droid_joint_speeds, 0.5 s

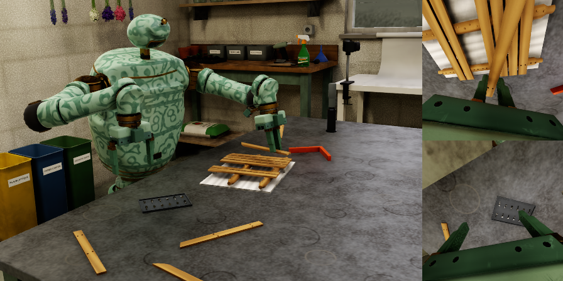R joints 97 60 -69 102 135 -130 87, 532 -339 891, 0 0 -100, 0 100 0, 110. L joints 87 24 -58 82 102 -126 -89, 654 155 853, 22 0 -98, -1 100 -1, 21. Torso joints 177. Base. Camera 1656 -1046 1314, -72 65 -26, 68 73 -4

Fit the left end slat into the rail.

[0.00, 0.00, 0.00, 0.00, 0.00, 0.00, 0.00, 0.00, 0.00, 0.00, 0.00, 0.00, 0.00, 0.00, 0.00, 0.85, 0.000, 0.076, -0.310, 0.297]
